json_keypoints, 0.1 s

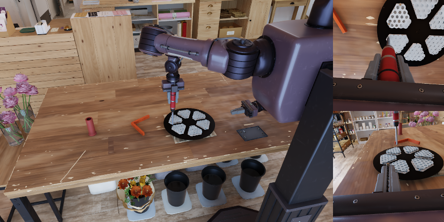R 452 -13 882, 0 99 -13, 100 0 0, 2. L 498 331 978, 0 0 -100, 0 -100 0, 29. Base. Camera -520 563 1644, 80 -16 -58, -20 -98 -1
{"right": {"points": [451.5, -132.4, 897.8, 440.9, -13.4, 882.5, 462.6, -13.4, 882.5]}, "left": {"points": [498.0, 330.9, 1097.7, 498.2, 306.3, 977.7, 498.2, 355.7, 977.7]}, "base": [0.0, 0.0, 0.000]}

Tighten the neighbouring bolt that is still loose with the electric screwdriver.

{"right": {"points": [451.4, -132.4, 897.8, 441.6, -13.4, 882.6, 461.6, -13.4, 882.6]}, "left": {"points": [497.1, 331.0, 1096.7, 497.3, 320.9, 976.7, 497.3, 341.2, 976.7]}}
